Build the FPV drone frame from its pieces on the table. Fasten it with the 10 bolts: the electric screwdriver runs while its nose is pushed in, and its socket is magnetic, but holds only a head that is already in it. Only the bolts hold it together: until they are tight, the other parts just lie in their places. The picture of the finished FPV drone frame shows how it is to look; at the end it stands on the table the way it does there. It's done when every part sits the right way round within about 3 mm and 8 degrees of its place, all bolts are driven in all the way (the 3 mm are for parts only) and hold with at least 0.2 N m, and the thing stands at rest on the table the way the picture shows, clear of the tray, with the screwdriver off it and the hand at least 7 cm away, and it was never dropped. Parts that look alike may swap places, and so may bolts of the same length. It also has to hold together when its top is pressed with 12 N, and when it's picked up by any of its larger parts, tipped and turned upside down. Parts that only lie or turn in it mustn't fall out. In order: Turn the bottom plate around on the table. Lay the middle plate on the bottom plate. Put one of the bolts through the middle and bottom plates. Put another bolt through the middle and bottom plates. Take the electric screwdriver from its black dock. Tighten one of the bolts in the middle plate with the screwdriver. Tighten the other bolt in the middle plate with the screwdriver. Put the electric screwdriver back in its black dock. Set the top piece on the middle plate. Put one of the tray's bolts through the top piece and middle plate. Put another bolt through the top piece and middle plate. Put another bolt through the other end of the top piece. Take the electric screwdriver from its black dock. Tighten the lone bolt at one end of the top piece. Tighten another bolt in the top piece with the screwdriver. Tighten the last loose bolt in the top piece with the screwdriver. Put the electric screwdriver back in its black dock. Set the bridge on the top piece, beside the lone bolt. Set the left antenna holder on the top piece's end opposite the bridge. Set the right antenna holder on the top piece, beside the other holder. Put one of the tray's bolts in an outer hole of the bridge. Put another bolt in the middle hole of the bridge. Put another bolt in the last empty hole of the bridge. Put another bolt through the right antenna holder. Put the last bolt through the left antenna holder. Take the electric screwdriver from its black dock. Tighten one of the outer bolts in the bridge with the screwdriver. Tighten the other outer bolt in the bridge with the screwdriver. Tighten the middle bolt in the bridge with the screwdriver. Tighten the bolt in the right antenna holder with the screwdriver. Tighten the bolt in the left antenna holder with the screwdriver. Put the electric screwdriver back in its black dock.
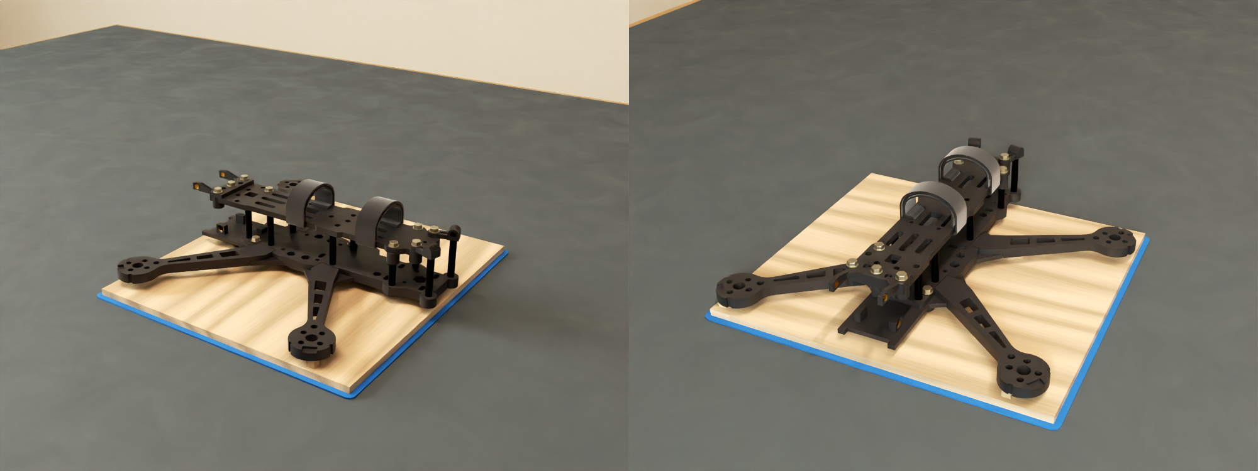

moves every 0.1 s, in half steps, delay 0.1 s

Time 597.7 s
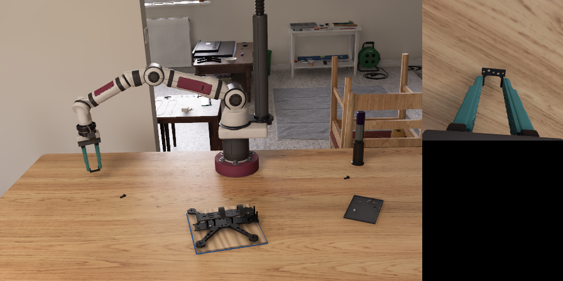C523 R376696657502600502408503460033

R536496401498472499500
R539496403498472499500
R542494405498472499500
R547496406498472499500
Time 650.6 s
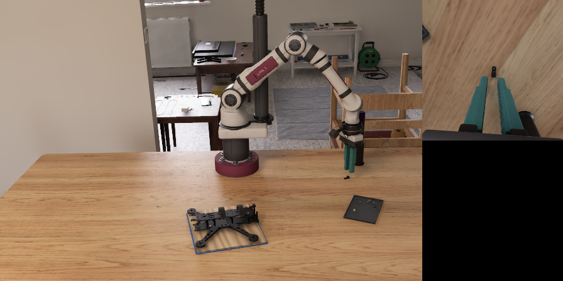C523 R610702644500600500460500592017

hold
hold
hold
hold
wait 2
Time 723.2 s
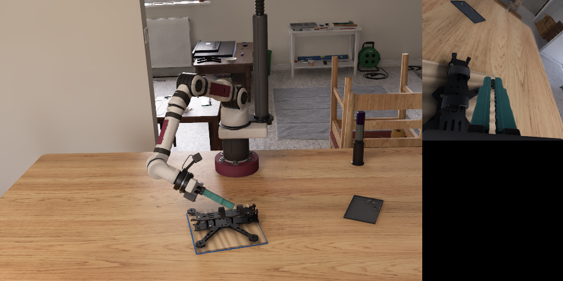C523 R501685561587544476495460408006

R413492518533558455500
R422498519529552457500
R433504520523544462500
R451514515516532472500
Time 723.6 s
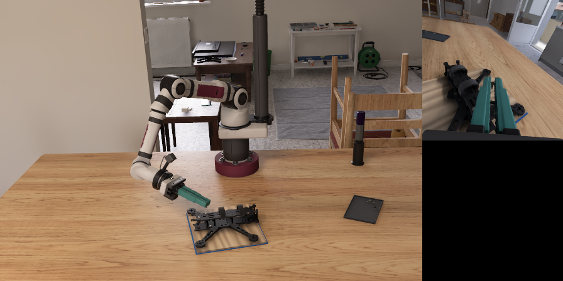C523 R481684566581523446446494416006

R469524510510520482500
R485528504507510490500
R496526502502504497500
R500522500
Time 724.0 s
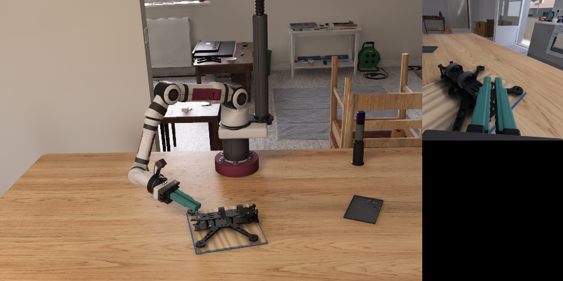C523 R477689568577518439438503422006

R500516500
R500510500
hold
hold
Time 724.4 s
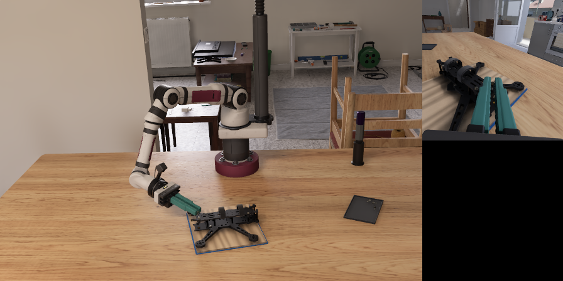C523 R477692568577519439438503422006

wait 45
R500502500503502499500
R500506500
R500506500503502499500
R500506500
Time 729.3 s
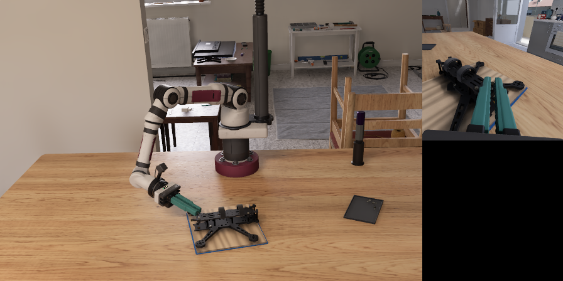C523 R477692568577519439437504422006

hold
R500504500
hold
hold
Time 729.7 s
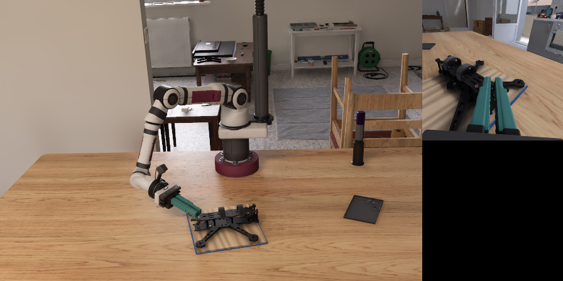C523 R477693568576519438437504423006

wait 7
R500502500
hold
R500502500
R500502500500500500514
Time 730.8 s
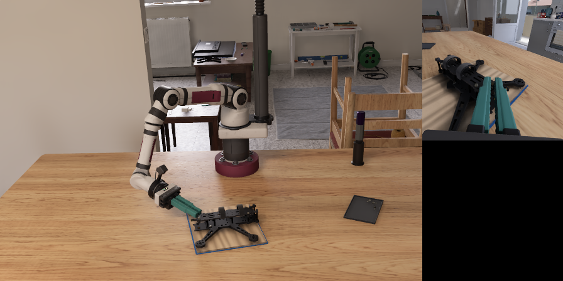C523 R477694568576519438437504423006

R500502500500500500504
R500498500
R500494500
R500488500
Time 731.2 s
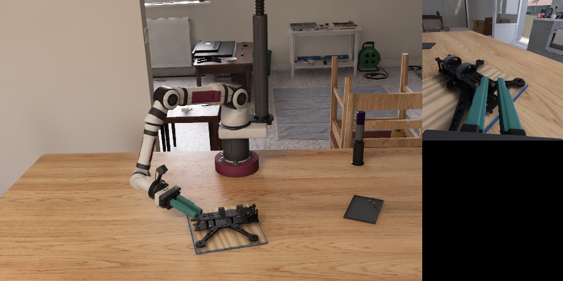C523 R477693568576519438437504423010

R496478502
R493474503
R495480504
R498486503
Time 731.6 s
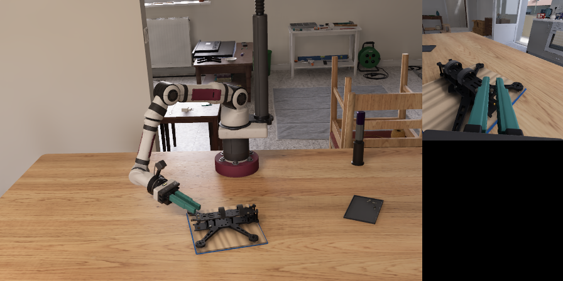C523 R476689568576520438436504423010

hold
hold
hold
hold
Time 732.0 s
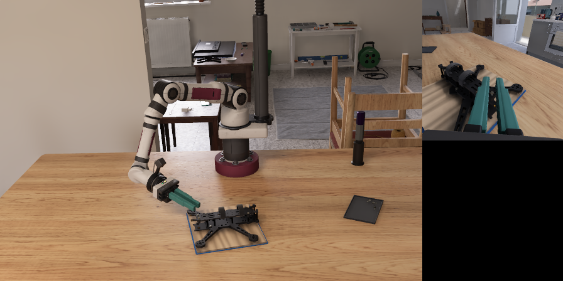C523 R476688568576519438437504423010

hold
hold
hold
hold
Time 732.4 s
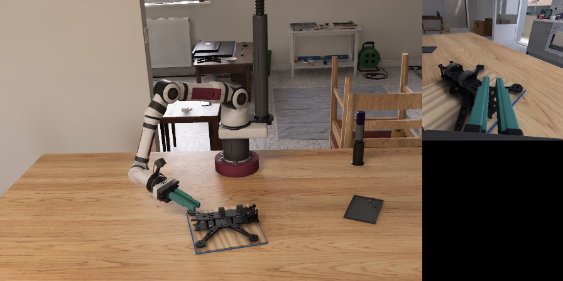C523 R476688568576519438437504423010

hold
hold
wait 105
R504496498498496503500
R511494495497492508500
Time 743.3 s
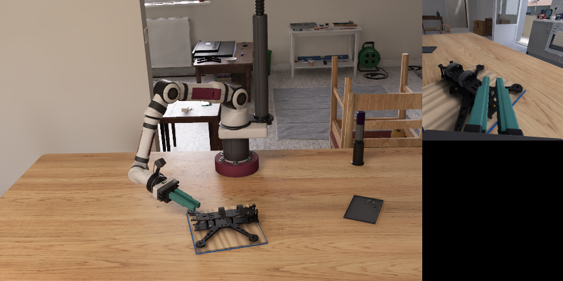C523 R476688568576519439437504423010

R528492487493482514500
R549494480487468523500
R571498473480454533500
R586502469475446541500
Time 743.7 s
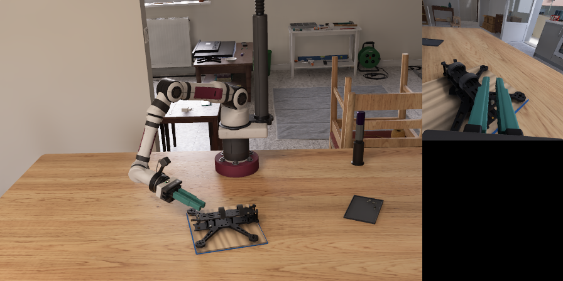C523 R484687565583526451452491413010

R597504471469440542500
R603506473468438541500
R605506477467436538500
R606504482466436535500
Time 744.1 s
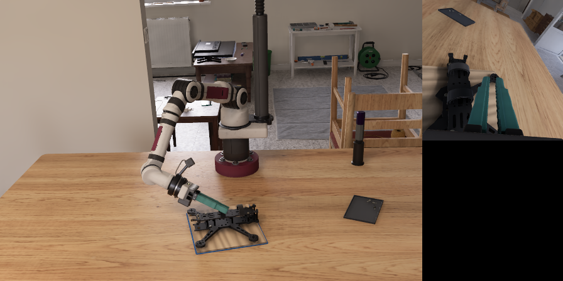C523 R502688559588543478494466406010

R605504487466436533500
R605504491465436530500
R606506497467436528500
R607506502467438524500
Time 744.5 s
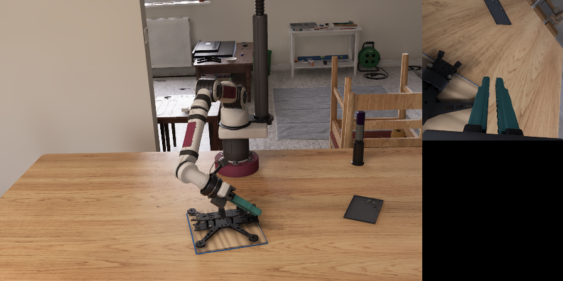C523 R525689556578562506546450427010

R608508508467438521500
R608508512468438519500
R606506518469438518500
R605506523470436516500
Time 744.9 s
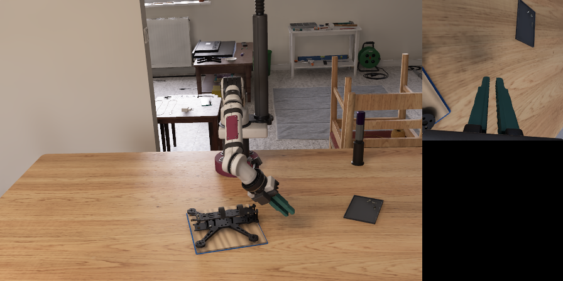C523 R548690557559578521580448469010

R602506528471438514500
R600508531471438514500
R597506534472438513500
R598506540473438511500
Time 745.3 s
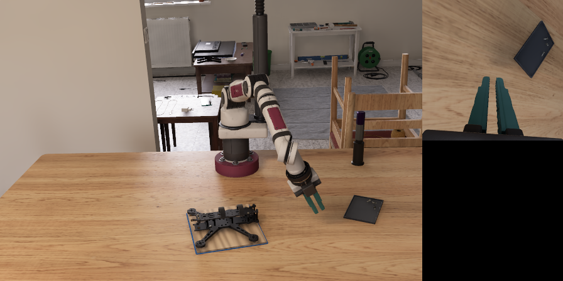C523 R570692563537589526588457520010

R597506546474438509500
R593506551474438509500
R591506554476440508500
R591504559477440509500
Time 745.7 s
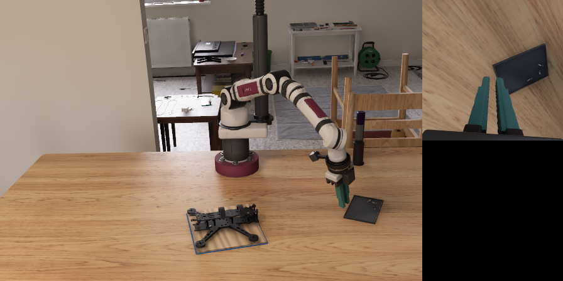C523 R593693574516597520567475570010

R590504563478440507500
R584506564478440507500
R574514562481446507500
R561520553485456504500
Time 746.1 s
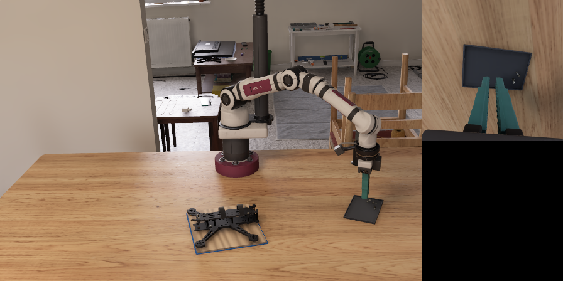C523 R611695588503600508531492595010

R545526537489468502500
R529526525493478500500
R514522512
R504516505498496499500
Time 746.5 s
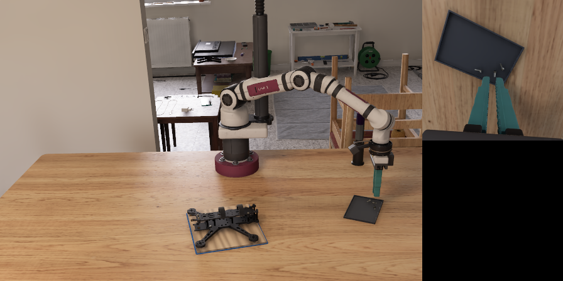C523 R619699595500600501511499599010

R500510500
hold
hold
R500498500
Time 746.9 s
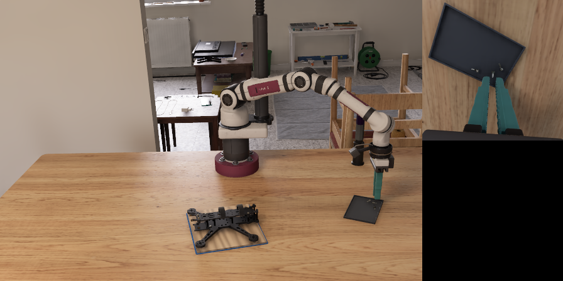C523 R620702595500600500509500600010

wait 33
R500502500
R500510500
R499518502502500501500
R499522502
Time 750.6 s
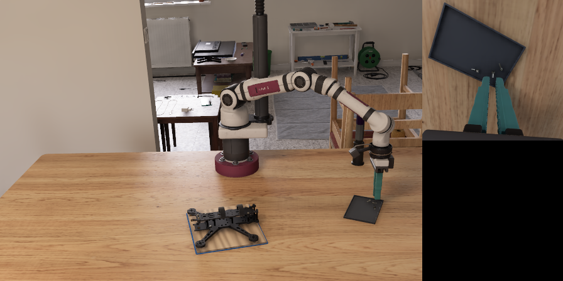C523 R620703595500600500509500600010

R497522501
R497518501
R497514501
R498510499
